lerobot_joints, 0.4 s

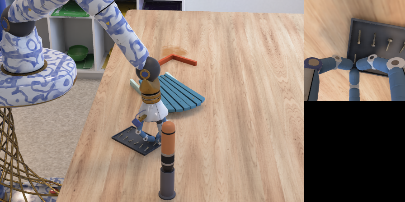R joints 36 53 15 94 -20 30 -131, 539 -216 13, 11 -1 -99, -52 85 -7, 9, tips 0 -12 133, 11 6 133, -11 6 133. Torso joints 527. Base. Camera 632 -1567 903, -7 87 -48, 100 8 0
{"j1.pos": 36.2, "j2.pos": 52.6, "j3.pos": 15.3, "j4.pos": 94.0, "j5.pos": -20.4, "j6.pos": 29.9, "j7.pos": -131.3, "grip.pos": 6, "thumb_x.pos": 0.0, "thumb_y.pos": -12.1, "thumb_z.pos": 133.0, "index_x.pos": 10.8, "index_y.pos": 6.4, "index_z.pos": 132.5, "middle_x.pos": -10.7, "middle_y.pos": 6.3, "middle_z.pos": 132.7, "t1.pos": 527.5, "forward.pos": 0.0, "left.pos": 0.0, "turn_left.pos": 0.0}

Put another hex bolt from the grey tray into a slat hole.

{"j1.pos": 36.0, "j2.pos": 53.3, "j3.pos": 14.9, "j4.pos": 94.3, "j5.pos": -20.6, "j6.pos": 28.5, "j7.pos": -130.9, "grip.pos": 6, "thumb_x.pos": 0.0, "thumb_y.pos": -12.1, "thumb_z.pos": 133.0, "index_x.pos": 10.9, "index_y.pos": 6.6, "index_z.pos": 132.7, "middle_x.pos": -11.0, "middle_y.pos": 6.5, "middle_z.pos": 132.9, "t1.pos": 527.5, "forward.pos": -0.1, "left.pos": 0.1, "turn_left.pos": 0.0}
